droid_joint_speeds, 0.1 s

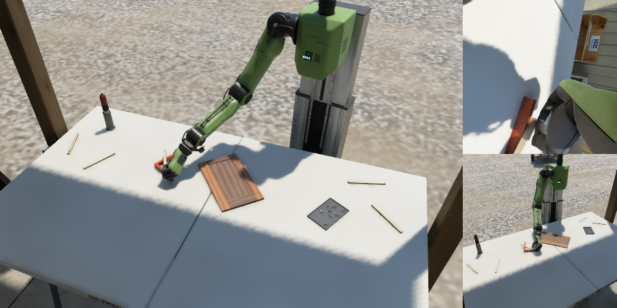R joints 18 20 55 -21 -53, 601 -434 32, 34 -75 -57, 83 52 -19, 0, tips 18 39 106, 19 52 108, 6 43 69, -10 41 60. Torso joints 788. Base. Camera 1473 496 1197, -64 -42 -65, -54 84 -1

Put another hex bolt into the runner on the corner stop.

[0.04, -0.01, -0.03, 0.00, -0.02, 1.00, 0.000, 0.000, 0.000, 0.000, 0.000, 0.000, 0.000, 0.000, 0.000, 0.000, 0.000, 0.000, 0.000, 0.000, 0.000, 0.00]
